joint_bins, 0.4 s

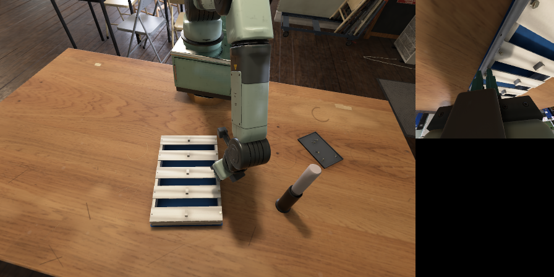R joints -26 61 -2 86 -7 51 -17, 444 142 60, -23 -25 -94, 73 -68 0, 11. Camera 777 154 651, -61 -11 -79, -22 97 4

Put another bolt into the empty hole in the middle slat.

118 111 131 146 148 113 161 30
